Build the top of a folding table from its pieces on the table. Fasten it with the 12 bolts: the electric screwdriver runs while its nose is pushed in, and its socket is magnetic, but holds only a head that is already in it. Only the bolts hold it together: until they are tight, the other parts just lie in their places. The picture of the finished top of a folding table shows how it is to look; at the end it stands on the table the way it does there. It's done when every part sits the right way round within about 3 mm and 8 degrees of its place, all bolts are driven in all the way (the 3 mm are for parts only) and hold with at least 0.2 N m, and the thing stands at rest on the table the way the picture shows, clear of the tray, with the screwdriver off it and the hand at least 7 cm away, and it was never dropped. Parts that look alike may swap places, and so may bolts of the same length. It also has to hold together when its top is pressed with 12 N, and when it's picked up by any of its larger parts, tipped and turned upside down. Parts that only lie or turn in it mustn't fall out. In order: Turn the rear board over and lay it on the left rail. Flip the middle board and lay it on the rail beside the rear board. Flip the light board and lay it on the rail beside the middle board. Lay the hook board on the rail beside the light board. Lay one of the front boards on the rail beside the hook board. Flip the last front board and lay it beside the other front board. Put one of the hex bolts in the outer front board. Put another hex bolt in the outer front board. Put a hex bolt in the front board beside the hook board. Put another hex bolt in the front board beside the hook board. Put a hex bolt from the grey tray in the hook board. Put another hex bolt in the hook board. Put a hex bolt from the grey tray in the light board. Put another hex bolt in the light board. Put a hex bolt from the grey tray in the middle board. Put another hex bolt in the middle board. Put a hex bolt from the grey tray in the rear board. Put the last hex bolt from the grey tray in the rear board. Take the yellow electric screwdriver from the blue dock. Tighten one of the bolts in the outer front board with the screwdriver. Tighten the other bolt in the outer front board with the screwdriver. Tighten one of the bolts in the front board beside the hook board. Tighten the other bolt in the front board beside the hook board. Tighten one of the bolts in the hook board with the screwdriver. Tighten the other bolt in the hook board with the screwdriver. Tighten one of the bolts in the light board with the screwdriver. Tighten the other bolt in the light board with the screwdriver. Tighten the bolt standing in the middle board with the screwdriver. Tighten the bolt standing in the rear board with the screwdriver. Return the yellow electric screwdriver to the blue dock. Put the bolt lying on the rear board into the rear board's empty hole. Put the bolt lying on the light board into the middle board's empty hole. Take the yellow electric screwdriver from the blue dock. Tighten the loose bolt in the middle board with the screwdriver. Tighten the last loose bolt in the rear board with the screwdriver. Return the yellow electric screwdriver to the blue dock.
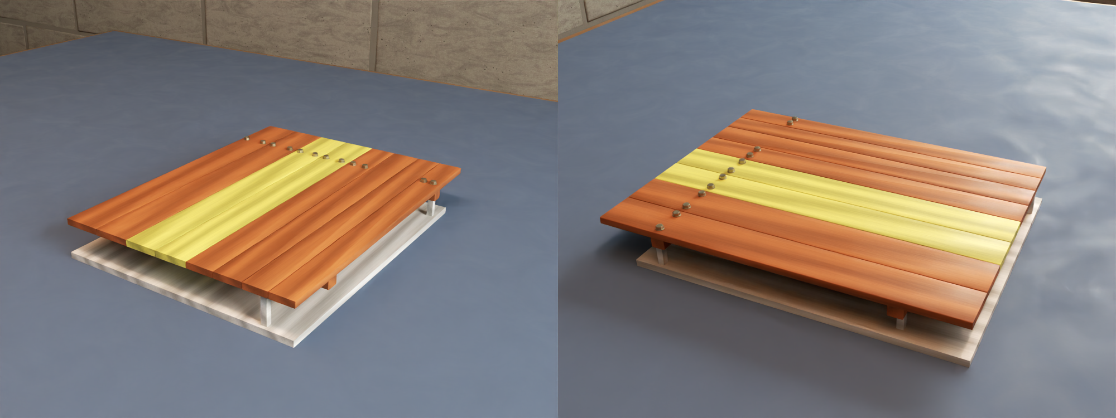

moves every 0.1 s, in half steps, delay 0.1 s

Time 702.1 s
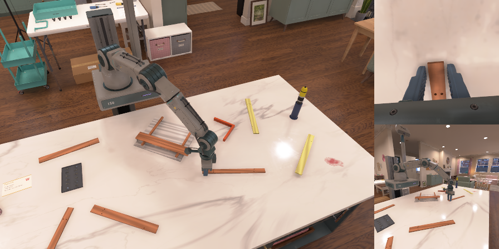C545 R518762430500600500498500600030e461652472

R500500500500500500497
hold
R500500500500500500497
hold
